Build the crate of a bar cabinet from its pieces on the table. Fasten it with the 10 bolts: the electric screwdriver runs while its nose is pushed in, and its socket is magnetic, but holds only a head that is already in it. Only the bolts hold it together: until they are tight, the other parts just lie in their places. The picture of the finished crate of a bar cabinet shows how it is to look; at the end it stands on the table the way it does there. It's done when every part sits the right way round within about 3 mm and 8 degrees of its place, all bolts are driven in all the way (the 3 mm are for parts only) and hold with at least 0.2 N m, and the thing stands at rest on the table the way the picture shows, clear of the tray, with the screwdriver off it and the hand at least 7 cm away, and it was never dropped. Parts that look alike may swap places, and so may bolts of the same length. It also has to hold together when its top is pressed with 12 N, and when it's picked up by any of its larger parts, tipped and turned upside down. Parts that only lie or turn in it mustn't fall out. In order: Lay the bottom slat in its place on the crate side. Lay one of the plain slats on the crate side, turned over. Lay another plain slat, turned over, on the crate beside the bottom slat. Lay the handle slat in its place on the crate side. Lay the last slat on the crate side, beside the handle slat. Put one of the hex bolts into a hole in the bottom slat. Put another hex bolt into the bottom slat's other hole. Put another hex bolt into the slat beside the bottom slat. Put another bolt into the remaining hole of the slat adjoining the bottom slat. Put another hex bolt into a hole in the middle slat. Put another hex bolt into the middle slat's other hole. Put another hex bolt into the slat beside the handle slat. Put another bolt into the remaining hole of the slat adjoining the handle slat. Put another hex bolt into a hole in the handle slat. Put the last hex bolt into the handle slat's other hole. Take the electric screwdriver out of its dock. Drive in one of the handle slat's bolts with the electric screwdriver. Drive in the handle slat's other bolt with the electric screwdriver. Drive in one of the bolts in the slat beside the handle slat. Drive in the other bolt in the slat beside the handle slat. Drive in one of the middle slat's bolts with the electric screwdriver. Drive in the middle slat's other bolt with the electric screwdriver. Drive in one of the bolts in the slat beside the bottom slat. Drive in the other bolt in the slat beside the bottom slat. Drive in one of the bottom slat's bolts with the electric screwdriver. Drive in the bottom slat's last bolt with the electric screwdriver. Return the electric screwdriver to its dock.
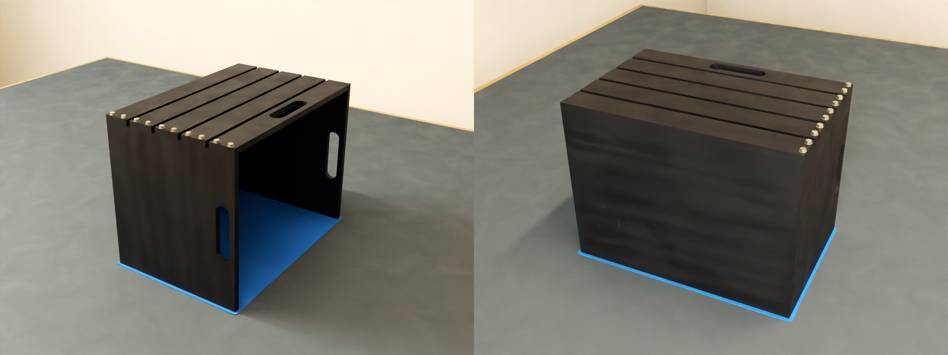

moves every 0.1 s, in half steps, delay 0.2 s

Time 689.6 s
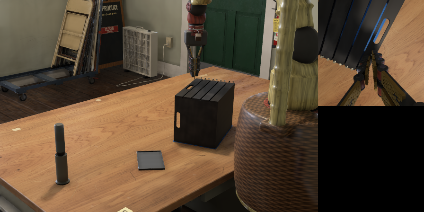C520 R540630728500600499401500487005e578494656

R510504535
R506504520
R503500507502500498500
hold
hold
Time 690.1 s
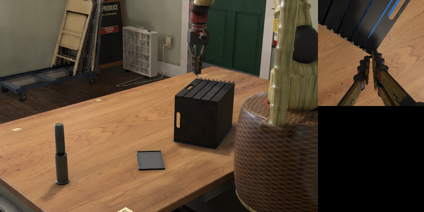C520 R544632742500600499402500478005e578500665

hold
R500498498
hold
hold
hold
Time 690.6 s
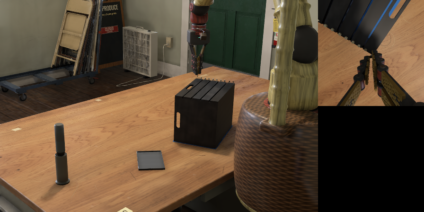C520 R544633742500600500402500478005e578500665

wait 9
R501498496
R502502492
R502504492
hold
R501498496
hold
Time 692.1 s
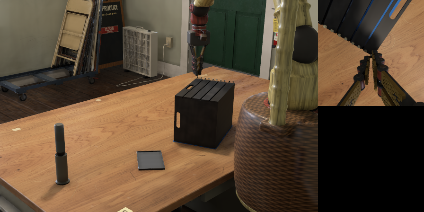C520 R544634742500600500402500478005e578500665

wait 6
R501498496
R501500496
hold
R500498498
R498500498
R498502498
